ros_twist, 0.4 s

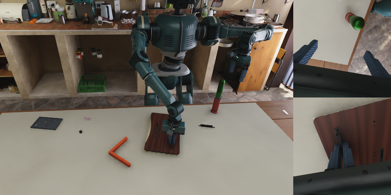R 558 -95 787, 0 1 -100, -24 -97 -1, 7. L 322 302 1042, 0 0 -100, -100 0 0, 108. Base. Camera 1274 -316 1543, -83 10 -55, 10 99 2

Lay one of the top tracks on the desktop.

right_twist: {linear: {x: 0.000, y: 0.000, z: 0.000}, angular: {x: -0.01, y: 0.02, z: 0.00}}
right_gripper: {position: 0.019}
left_twist: {linear: {x: 0.000, y: 0.000, z: 0.000}, angular: {x: 0.00, y: 0.00, z: 0.00}}
left_gripper: {position: 0.108}
cmd_vel: {linear: {x: 0.000, y: 0.000}, angular: {z: 0.000}}
